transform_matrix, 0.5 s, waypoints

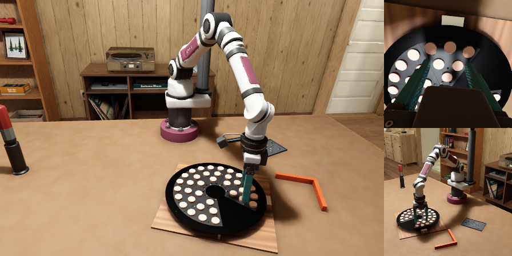R 446 139 53, 0 0 -100, 95 -31 0, 61. Camera 951 -117 520, -88 16 -46, 16 99 4
matrix: 0.315 0.949 0.000 0.446 0.949 -0.315 0.003 0.139 0.003 0.000 -1.000 0.053; gripper: 0.061

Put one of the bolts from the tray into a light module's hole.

matrix: 0.176 0.984 0.004 0.384 0.984 -0.176 0.002 0.190 0.002 0.004 -1.000 0.093; gripper: 0.072
